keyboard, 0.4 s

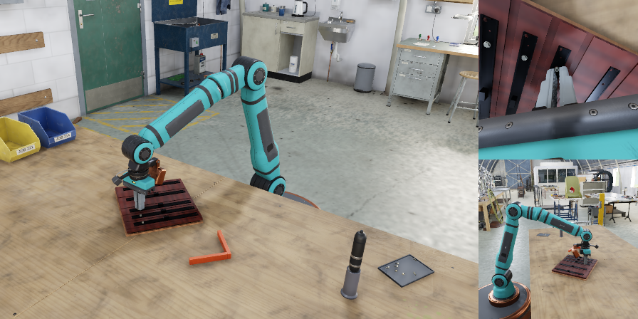R -321 821 1314, -3 100 2, -84 -4 54, 6. Base. Camera 858, 2 43 90, 100 -5 0

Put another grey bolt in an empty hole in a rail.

> d1 z3
